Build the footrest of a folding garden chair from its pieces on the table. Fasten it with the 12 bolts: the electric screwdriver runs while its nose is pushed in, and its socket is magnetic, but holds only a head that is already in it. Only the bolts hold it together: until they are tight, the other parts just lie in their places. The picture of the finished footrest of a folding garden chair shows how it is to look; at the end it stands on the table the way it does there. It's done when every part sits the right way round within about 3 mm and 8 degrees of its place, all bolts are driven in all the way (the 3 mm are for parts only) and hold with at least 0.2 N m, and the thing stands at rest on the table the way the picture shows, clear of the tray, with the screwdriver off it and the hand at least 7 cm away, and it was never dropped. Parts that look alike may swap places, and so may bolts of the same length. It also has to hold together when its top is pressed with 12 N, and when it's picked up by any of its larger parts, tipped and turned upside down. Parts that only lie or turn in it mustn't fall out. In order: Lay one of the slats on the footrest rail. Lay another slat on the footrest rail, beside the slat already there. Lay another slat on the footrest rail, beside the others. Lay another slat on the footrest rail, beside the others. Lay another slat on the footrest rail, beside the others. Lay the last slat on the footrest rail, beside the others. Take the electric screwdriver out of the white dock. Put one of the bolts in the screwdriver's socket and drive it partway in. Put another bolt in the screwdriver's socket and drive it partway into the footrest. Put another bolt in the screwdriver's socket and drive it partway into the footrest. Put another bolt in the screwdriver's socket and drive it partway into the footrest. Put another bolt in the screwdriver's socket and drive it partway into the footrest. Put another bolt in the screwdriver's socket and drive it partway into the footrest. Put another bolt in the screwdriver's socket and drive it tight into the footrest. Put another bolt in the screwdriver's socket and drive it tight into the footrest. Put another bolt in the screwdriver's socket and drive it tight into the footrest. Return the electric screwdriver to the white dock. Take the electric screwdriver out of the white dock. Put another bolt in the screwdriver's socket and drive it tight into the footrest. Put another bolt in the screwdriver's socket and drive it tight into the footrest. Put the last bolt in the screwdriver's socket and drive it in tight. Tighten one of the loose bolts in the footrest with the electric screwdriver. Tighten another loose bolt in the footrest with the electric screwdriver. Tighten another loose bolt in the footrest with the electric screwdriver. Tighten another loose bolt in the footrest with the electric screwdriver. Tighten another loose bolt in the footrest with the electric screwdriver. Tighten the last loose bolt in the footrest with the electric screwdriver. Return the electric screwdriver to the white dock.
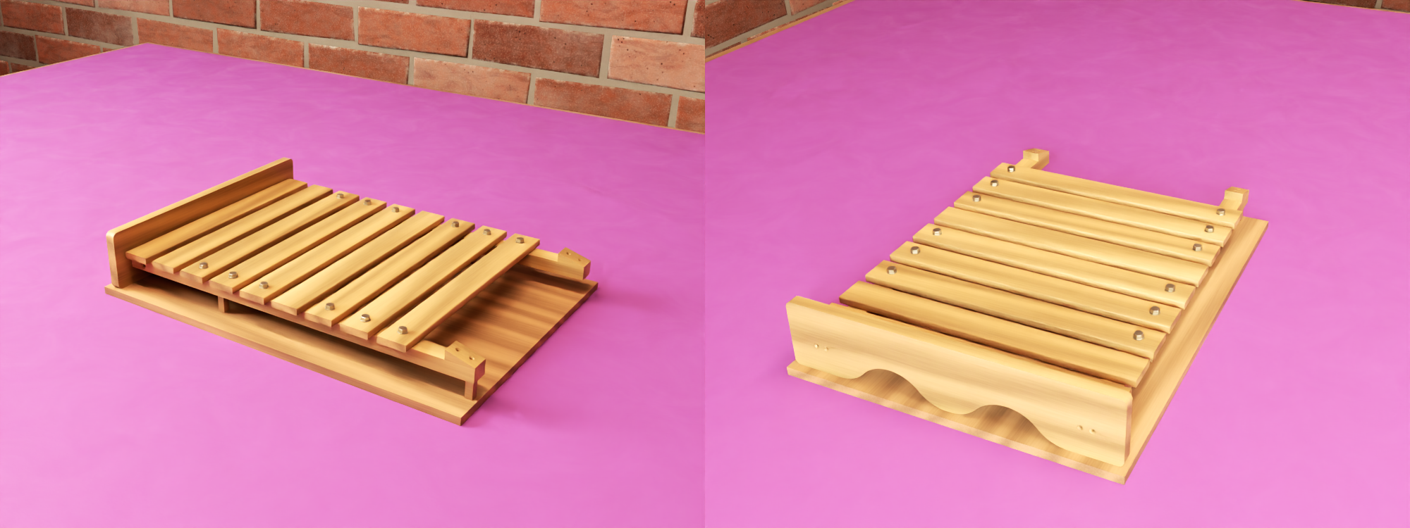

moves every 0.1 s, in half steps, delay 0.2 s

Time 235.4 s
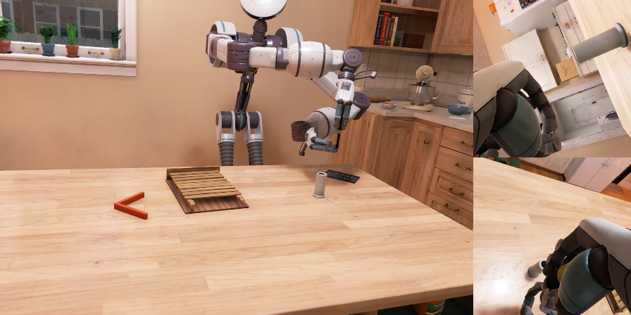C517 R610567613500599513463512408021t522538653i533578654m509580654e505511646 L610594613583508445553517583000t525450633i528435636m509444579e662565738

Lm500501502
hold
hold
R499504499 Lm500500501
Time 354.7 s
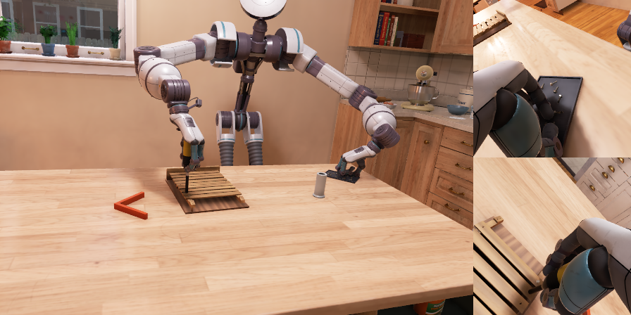C517 R467600550488599505559511420020t522538653i534578655m509580654e406524666 L638635652497599517599500513000t524456633i527427635m508446593e673556749

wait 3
Lt501501501
Lt500497500i500504500
Lt500496500i500505500
Li501505500
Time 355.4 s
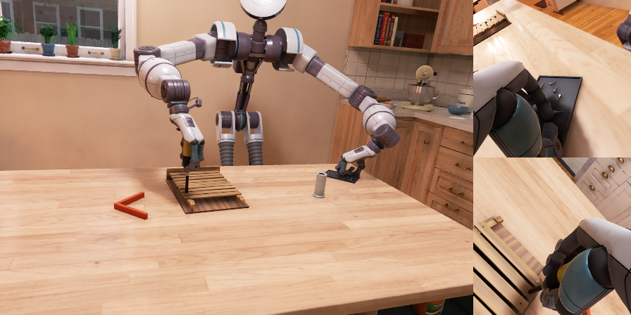C517 R467600550488599505559511420020t522538653i534578655m509580654e406524666 L638635652497599517599500513000t524456633i527428635m508446593e673556749

Lt500496500i500505500
hold
Lt500497500i500503500
Lt500501500i500501500
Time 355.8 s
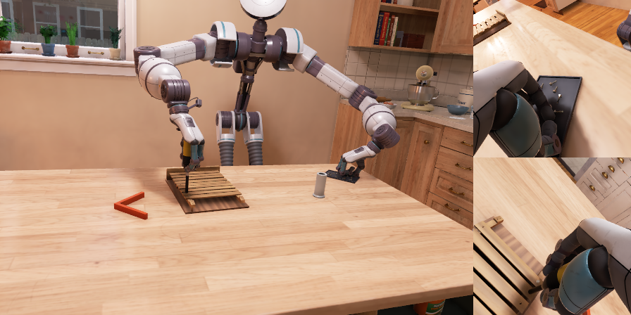C517 R467600550488599505559511420020t522538653i534578655m509580654e406524666 L638635652497599517599500513000t524452633i528434635m508446593e673556749

Lt500499499i500503499m500500499
Lt501497499i501504498m500501496
hold
Lm500500496
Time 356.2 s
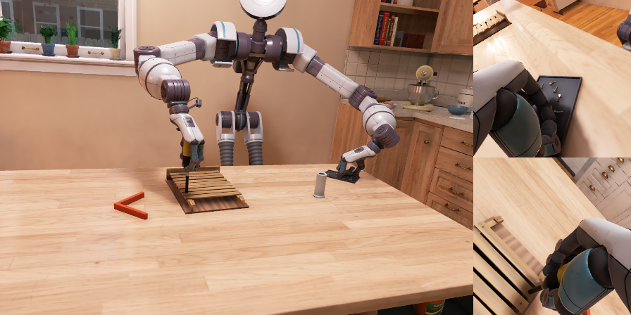C517 R467600550488599505559511420020t522538653i534578655m509580654e406524666 L638635652497599517599500513000t524451633i528435635m508446591e673556749

Lm500500496
L500498500m500500496
L500490500m500500496
L500484500i500504498m500500496
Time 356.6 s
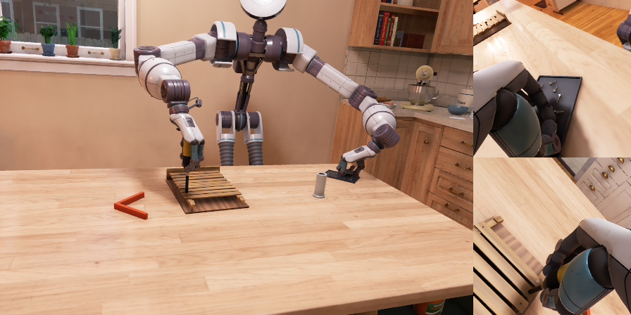C517 R467600550488599505559511420020t522538653i534578655m509580654e406524666 L638635652497599517599500513000t524451633i528435635m508446586e673556749

L501482499t500496498m500500496
L500488500m500500496
L500494500m500499497
hold
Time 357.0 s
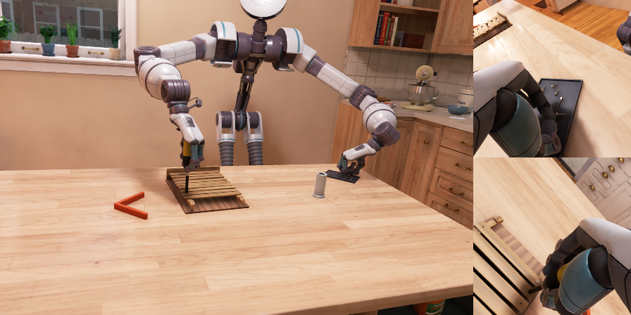C517 R467600550488599505559511420020t522538653i534578655m509580654e406524666 L639632652498599517599500513000t524451633i528435635m508446581e674555749

Lm500498498
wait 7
L500498500
R507500505495500507500 L499488499501500499500
R512500511491500514500 L498476494502500496500
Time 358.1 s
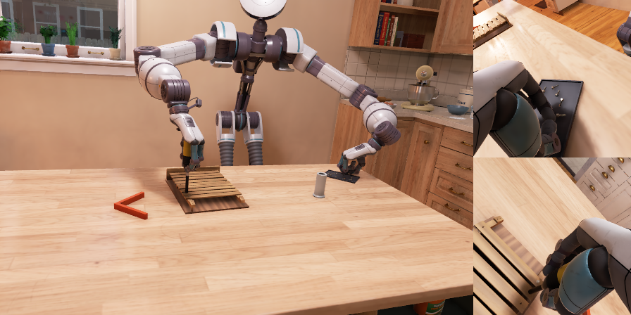C517 R467600550488599505559511420020t522538653i534578655m509580654e406524666 L639632652497599517599500513000t524451633i528435635m508444578e674555749

R519502515485500519500 L494468490504498486500
R520504517483500520500 L489470488509498474500
R522506518483500523500 L484472485509496465500e503468468
R523508517482500524500 L484474482509496462500
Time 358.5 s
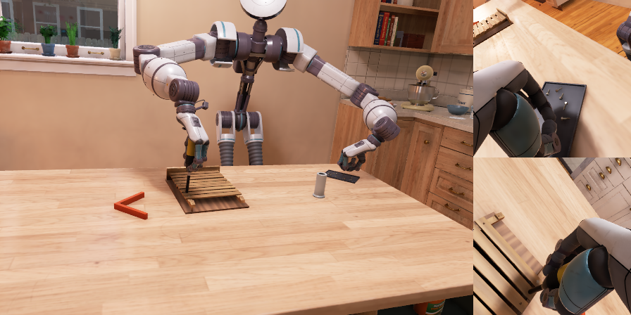C517 R470601552477597497557511419020t522538653i534578655m509580654e404523667 L638627651506598520599491513000t524451633i528435635m508444578e675552747

R523510517483500523500 L485478484506494462500
R520508514483500520500m499487495 L484478482504494462500
R514508509489500515500e507498496 L484480482501494462500
R508504506494500508500 L481482482498494462500
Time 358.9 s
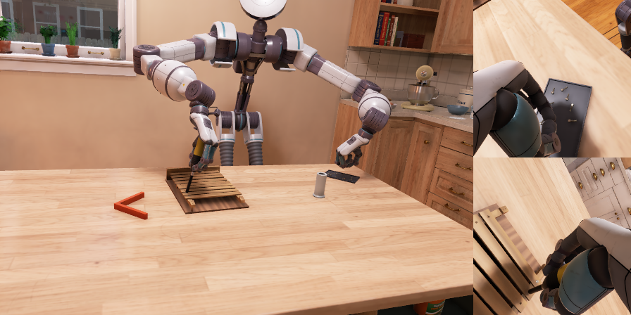C517 R474602555462592486556510417020t522538653i534578655m509580654e405524667 L636622648531592525592465516000t524451633i528435635m508444578e674547740

R503496503 L483482481495492461500
R503490503 L481484479494492463500
R504478502501500499500 L481480479491492463500
R508466503503500497500 L481480479488492462500
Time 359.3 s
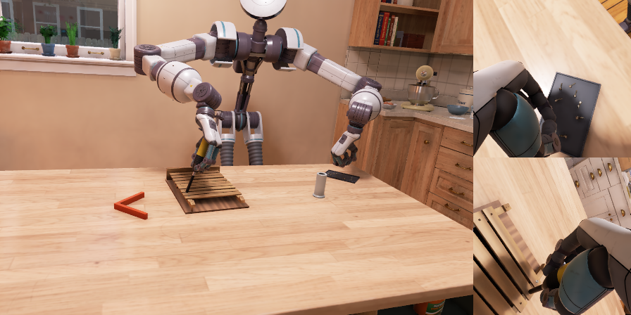C517 R475602556459590484555510417020t522538653i534578655m509580654e405523666 L633618644553581525579442522000t524451633i528435635m508444578e671543733

R515454502 L480482480484494464500
R524446500t500524492 L481486479482494465500
R547436504503504495500 L481484479479494468500e485488471
R567428510505510490500 L483486478478494469500
